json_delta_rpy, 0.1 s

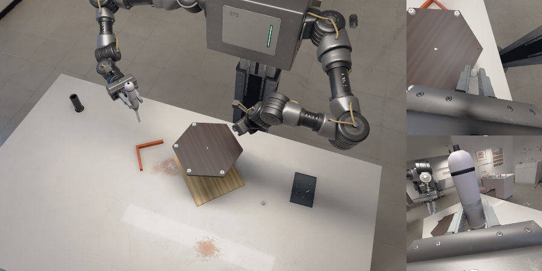R 492 -313 403, 49 87 0, 87 -49 1, 34. L 369 56 284, -21 -47 -86, -91 41 0, 18. Base. Camera 1138 277 1402, -50 -24 -83, -40 92 -3

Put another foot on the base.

{"right": {"grip": 0.00}, "left": {"position": {"x": -6.0, "y": -11.6, "z": -12.2}, "rotation": {"roll": 0.3, "pitch": 0.1, "yaw": -1.1}, "grip": 0.12}}
